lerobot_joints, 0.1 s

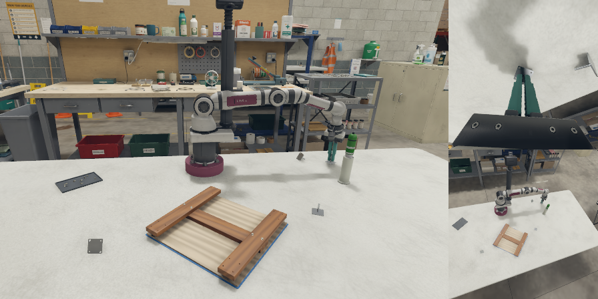R joints -87 78 29 -17 80 -74, 2 599 790, -10 10 -99, -69 -73 0, 5. Camera 1093 -66 1278, -92 13 -36, 13 99 2
{"j1.pos": -87.3, "j2.pos": 78.1, "j3.pos": 28.8, "j4.pos": -16.6, "j5.pos": 80.3, "j6.pos": -74.4, "grip.pos": 6}

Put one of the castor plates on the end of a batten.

{"j1.pos": -86.8, "j2.pos": 76.1, "j3.pos": 29.3, "j4.pos": -17.5, "j5.pos": 83.4, "j6.pos": -75.9, "grip.pos": 0}
